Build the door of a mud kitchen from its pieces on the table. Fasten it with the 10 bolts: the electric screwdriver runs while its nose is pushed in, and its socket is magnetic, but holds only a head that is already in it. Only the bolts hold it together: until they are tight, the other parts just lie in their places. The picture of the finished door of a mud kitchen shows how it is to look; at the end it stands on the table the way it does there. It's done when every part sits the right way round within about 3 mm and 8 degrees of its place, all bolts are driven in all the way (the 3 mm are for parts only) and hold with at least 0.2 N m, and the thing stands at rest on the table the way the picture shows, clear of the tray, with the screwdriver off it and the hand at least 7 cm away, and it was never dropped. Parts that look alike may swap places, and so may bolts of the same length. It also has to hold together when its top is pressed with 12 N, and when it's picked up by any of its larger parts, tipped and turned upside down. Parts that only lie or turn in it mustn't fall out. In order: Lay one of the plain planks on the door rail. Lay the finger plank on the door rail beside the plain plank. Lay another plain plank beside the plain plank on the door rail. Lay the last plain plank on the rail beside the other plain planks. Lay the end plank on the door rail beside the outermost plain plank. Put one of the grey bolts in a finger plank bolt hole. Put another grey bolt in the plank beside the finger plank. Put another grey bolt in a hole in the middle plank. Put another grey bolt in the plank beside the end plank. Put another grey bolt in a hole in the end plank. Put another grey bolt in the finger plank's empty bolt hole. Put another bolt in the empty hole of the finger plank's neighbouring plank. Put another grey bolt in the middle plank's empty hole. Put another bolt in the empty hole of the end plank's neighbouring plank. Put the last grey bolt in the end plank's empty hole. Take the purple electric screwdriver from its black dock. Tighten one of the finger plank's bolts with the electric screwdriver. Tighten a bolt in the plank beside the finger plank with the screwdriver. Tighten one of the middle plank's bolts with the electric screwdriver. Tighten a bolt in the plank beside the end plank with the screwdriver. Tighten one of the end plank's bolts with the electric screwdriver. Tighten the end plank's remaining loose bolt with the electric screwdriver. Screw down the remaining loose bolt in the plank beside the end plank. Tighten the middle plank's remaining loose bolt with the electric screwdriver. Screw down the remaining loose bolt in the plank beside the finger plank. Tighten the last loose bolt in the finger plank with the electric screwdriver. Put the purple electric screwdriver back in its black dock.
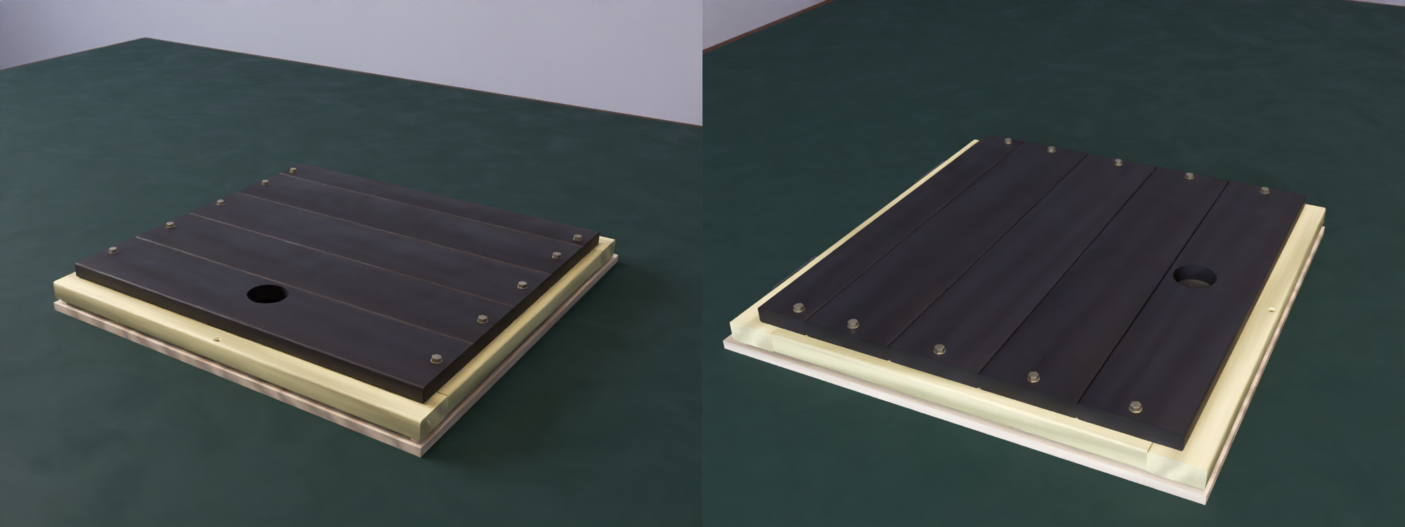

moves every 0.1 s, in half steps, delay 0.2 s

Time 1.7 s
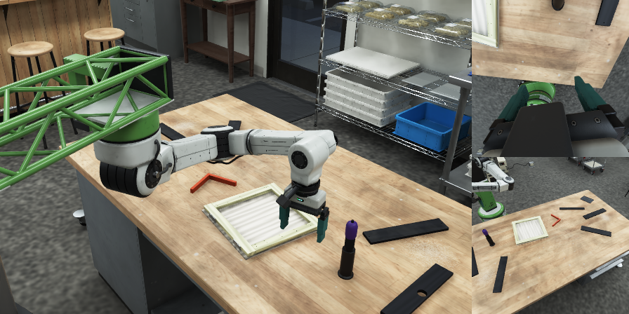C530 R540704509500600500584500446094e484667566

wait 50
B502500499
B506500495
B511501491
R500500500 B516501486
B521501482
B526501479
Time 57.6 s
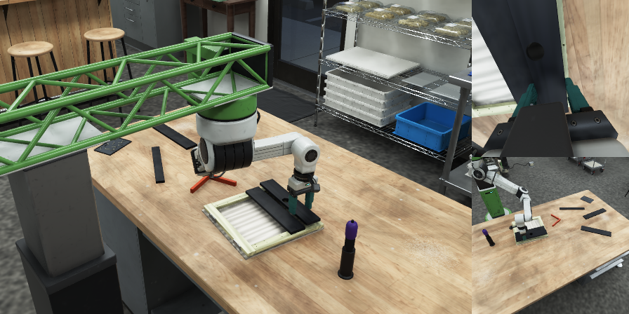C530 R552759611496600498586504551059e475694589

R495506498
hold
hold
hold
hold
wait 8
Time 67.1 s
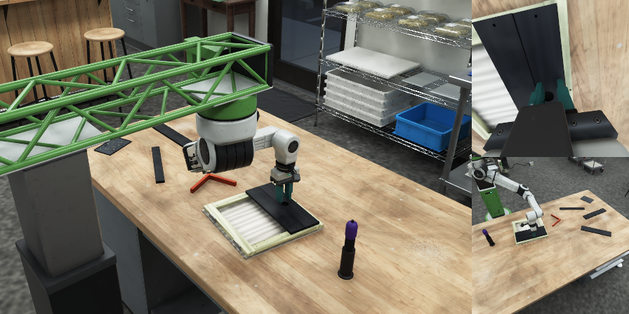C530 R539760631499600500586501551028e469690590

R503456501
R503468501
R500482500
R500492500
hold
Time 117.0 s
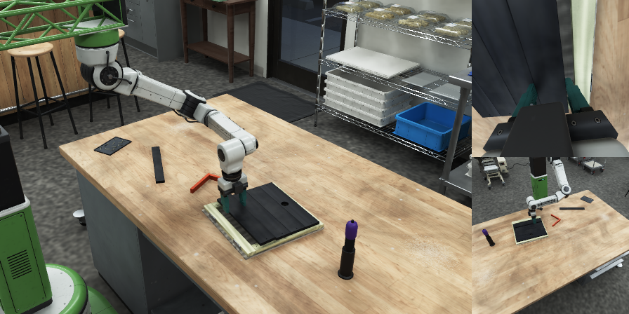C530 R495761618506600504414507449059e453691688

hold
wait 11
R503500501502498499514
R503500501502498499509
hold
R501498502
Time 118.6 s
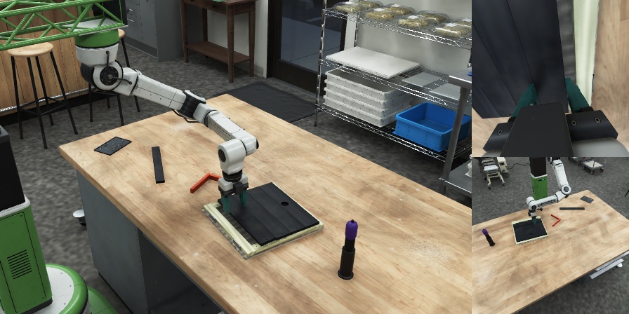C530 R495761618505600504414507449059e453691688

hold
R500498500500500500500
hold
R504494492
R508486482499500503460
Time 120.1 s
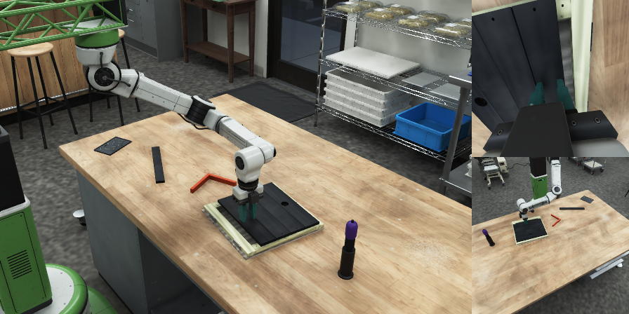C530 R506759599499600501414500449028e463688668

R502506499
hold
hold
hold
R500504500
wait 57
R499486503e505488507
R496462506500500500528
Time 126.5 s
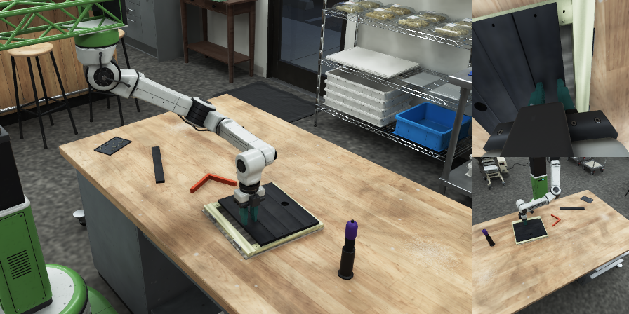C530 R507761598500600500414500449028e463689666

R479450525500502500500
R457458552500504500500
R443474577500506500500
R435488588500506500500e453504598
R431496590501506502500
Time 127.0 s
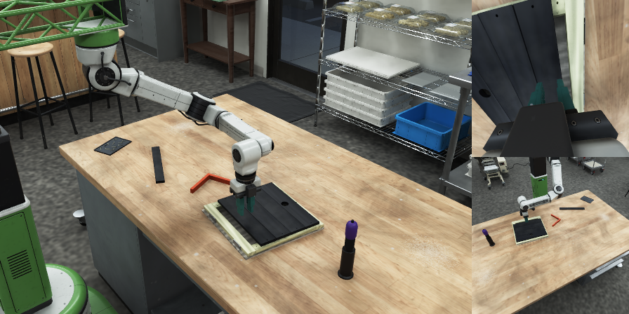C530 R501752605500600500413500451036e460687680

R429498590501508502500
R429498590501508502500
R430498592501506502500e426494589
R432498592501506502500
R432498592501506502500
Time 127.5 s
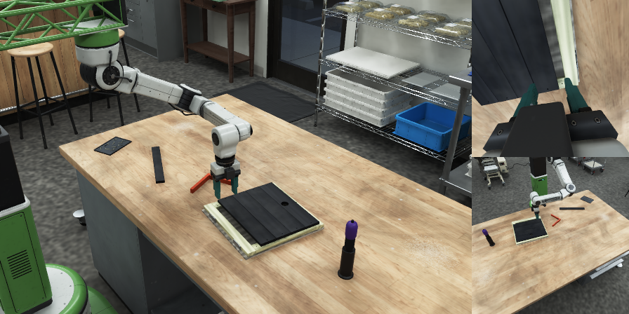C530 R485750627501600500410501456056e446688700

R432498592501508502500
R432500592501508502500e408474573
R432502592500506500500
R432502592500506500500
R432504593501506502500
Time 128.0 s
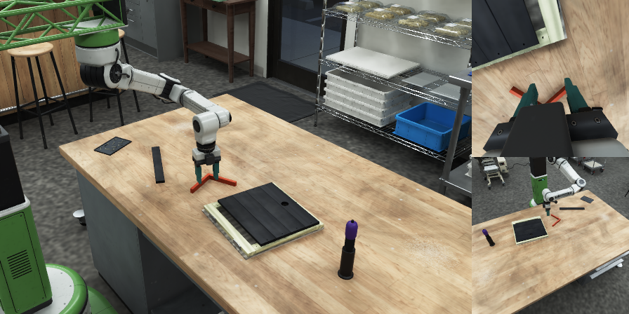C530 R467750651500600500408500461056e424684721

R432506593501506502500
R432506592500506500500
R431504590500508500500e392446530
R431504590501508502500
R429504590501506502500
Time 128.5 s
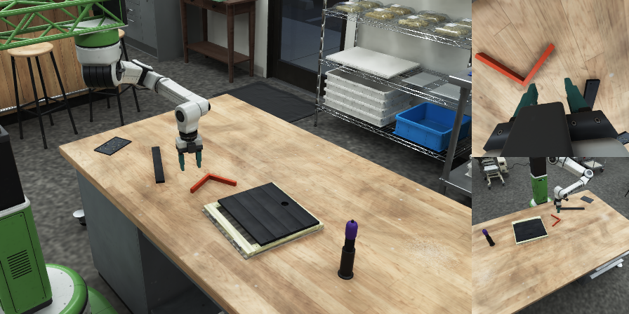C530 R449751675501600500406501467056e394674734

R430506588500506500500
R431506585500506500500
R434508586500506500500e405460486
R435508588500506500500e398482474
R436508586500506500500e394504461
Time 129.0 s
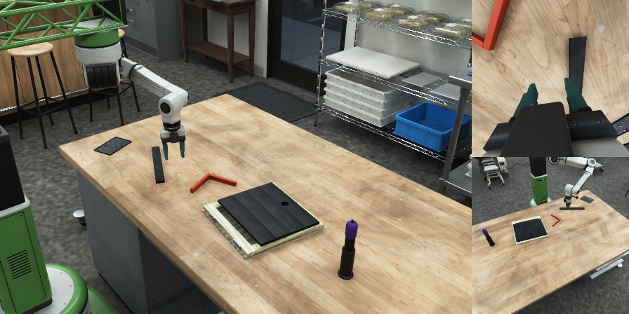C530 R429753701500600500404500473056e361658736

R437508583500506500500e406504460
R444506574500506500500e424506462
R453506562e441512467
R467504544502502499500
R481502528502502499500
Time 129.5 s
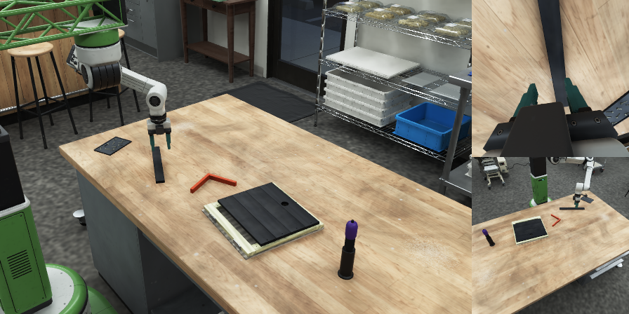C530 R413755722500600500402500478056e338659726

R490500514
hold
hold
hold
hold
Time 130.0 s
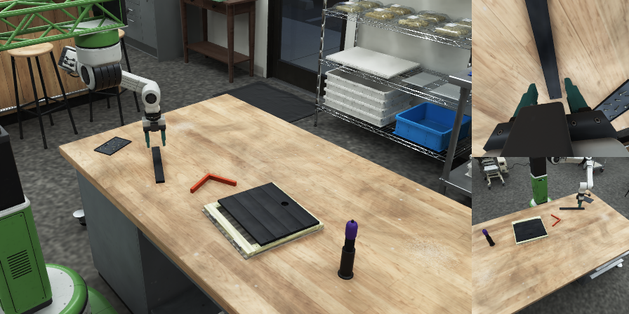C530 R409756728500600501402500479056e335659725

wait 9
R500500500500500500491
R499514498
R497534493
R497544493
R498542494501500502500
R500534496
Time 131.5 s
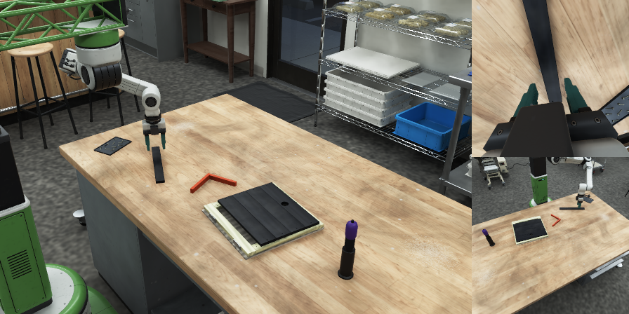C530 R409760727500600500402500479050e336661725

R499526498
R499514498
R500506500
hold
hold
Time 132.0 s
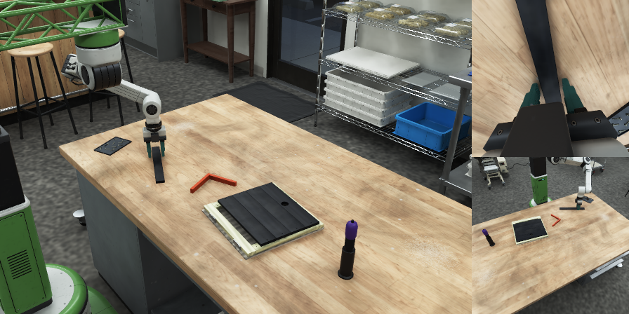C530 R409768726499600501402500479047e338667724

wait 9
R500498500
hold
R500496500500500500460
R500498500500500500460
R500498500500500500460
hold
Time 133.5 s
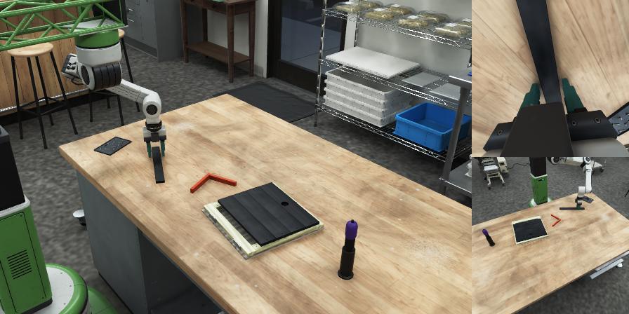C530 R409767726499600501402500479047e338666724

R500500500500500500460
R500500500500500500490
R500500500500500500490
R500500500500500500490
hold
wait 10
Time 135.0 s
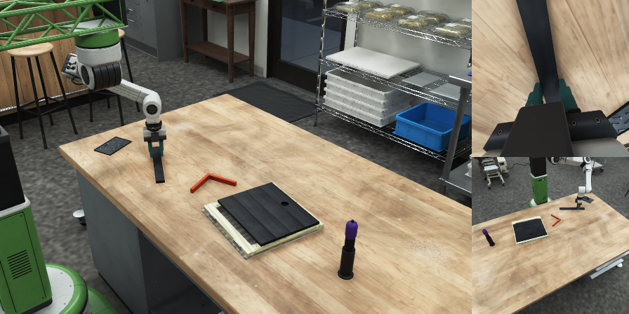C530 R409767726499600501402499479034e338666724

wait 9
R499496498
R501474497
R506452493500498500500
R522444468498496501500
R540450440498496501500
R551468419500494500500
R556484411499492498500
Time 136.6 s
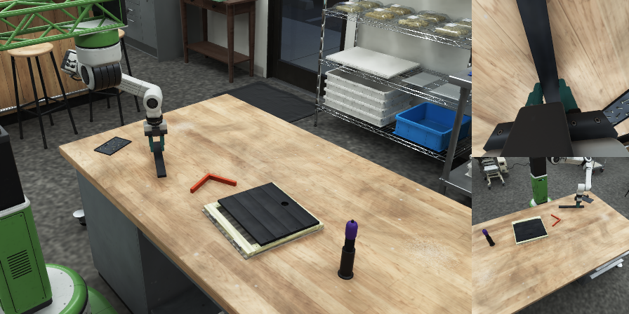C530 R413757720499600500403499477034e339662726

R561490407499492498500
R563490404498494501500
R560490403498494501500
R558492404500492500500
R561492405500492500500
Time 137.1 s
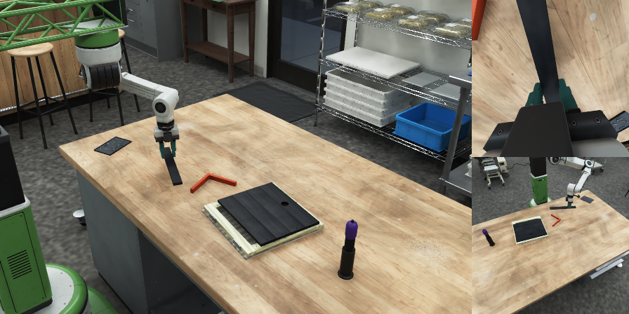C530 R429753695500600500404500471034e357674731

R563494406500492500500e601568486
R561496405499494498500
R560498403499494498500
R562498402500492500500
R566498401498492501500
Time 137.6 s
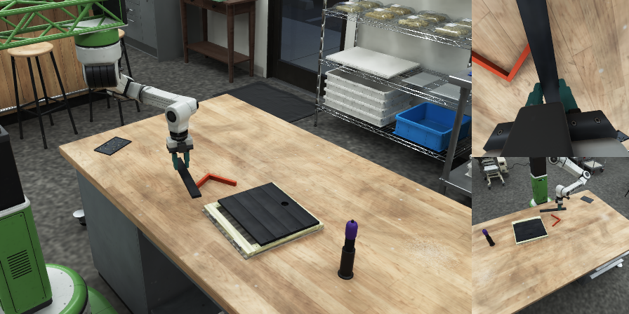C530 R445752670500600500407500464034e384691727

R564502404499492498500
R561508405499492498500
R559508406499494498500e606528440
R561506405500494500500e611508442
R560504408499492498500
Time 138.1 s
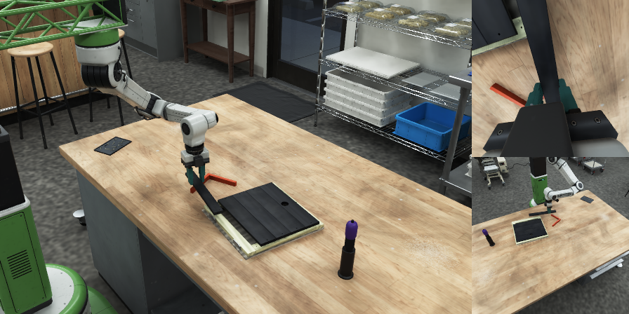C530 R460753647500600500409500458034e407702715

R558506408497492499500
R558508410497494499500
R557508413499494498500e573504426
R548506427499494498500
R539502445499496498500
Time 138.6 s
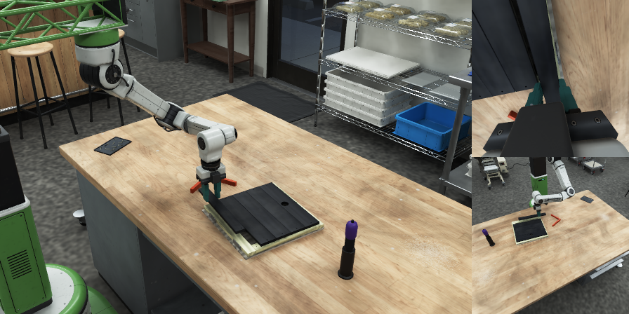C530 R475755623499600500412499452034e432706696

R529500464
R519500476499498498500
R511500490
hold
hold
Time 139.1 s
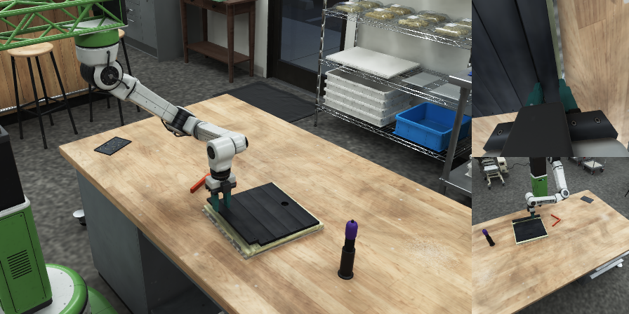C530 R483756611500600500414500449034e443705683

hold
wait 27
R499500498
R500506500500500496500
R501514502505500490500
R503518503507500489500
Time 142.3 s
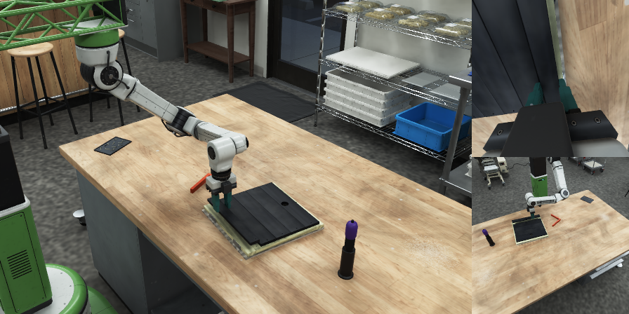C530 R484757611501600500414501449034e443705683

R503516503505500490500
R504512505
R506508504501500497500
hold
hold
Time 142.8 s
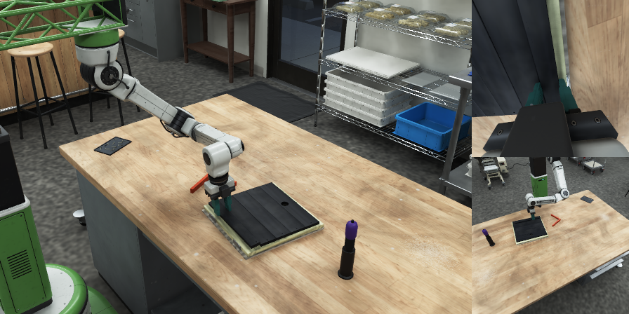C530 R484761612508600504414509449034e442706684

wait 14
R501500502499498498500
hold
R503500501
hold
hold
hold
hold
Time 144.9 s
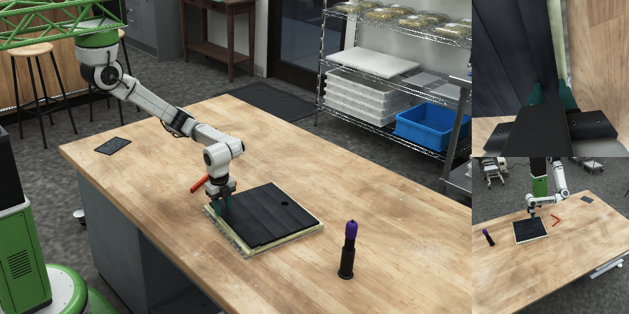C530 R485761612508600504414509449034e442706683

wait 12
R503500501500496500500
hold
hold
R503500501501496497500
hold
hold
hold
